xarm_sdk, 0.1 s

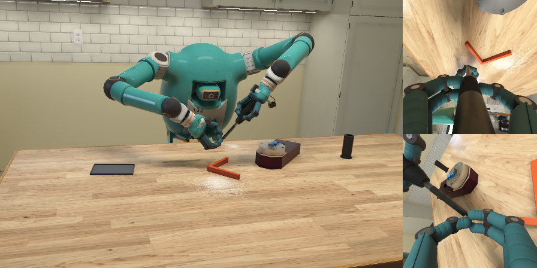R 566 -68 89, 0 82 -57, 63 -45 -64, 0, tips 0 -5 128, 12 5 130, -12 6 129. L 575 2 179, 0 -61 -79, 100 6 -4, 19, tips 0 20 129, 12 -17 130, -12 -14 130. Base. Camera 1915 -524 527, -92 26 -28, 26 97 4
right.set_servo_cartesian([565.8, -67.8, 89.4, -131.9, -31.2, 24.7])
right.set_gripper_position(0)
right.move_thumb(0.0, -5.3, 127.9)
right.move_index(11.5, 5.5, 129.6)
right.move_middle(-11.5, 6.1, 129.1)
left.set_servo_cartesian([574.9, 2.4, 179.0, -176.8, 37.8, 95.3])
left.set_gripper_position(128)
left.move_thumb(0.0, 20.2, 128.9)
left.move_index(11.5, -17.4, 130.3)
left.move_middle(-11.5, -14.3, 130.0)
base.move(0.0, 0.0, 0.0)

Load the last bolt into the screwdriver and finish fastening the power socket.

right.set_servo_cartesian([565.8, -67.4, 89.7, -131.9, -31.2, 24.7])
right.set_gripper_position(1)
right.move_thumb(0.0, -5.1, 127.6)
right.move_index(11.5, 5.7, 129.5)
right.move_middle(-11.5, 6.6, 129.1)
left.set_servo_cartesian([574.8, 4.0, 180.9, -177.4, 37.5, 93.9])
left.set_gripper_position(27)
left.move_thumb(0.0, 7.1, 122.5)
left.move_index(11.5, -3.4, 123.3)
left.move_middle(-11.5, -5.4, 125.3)
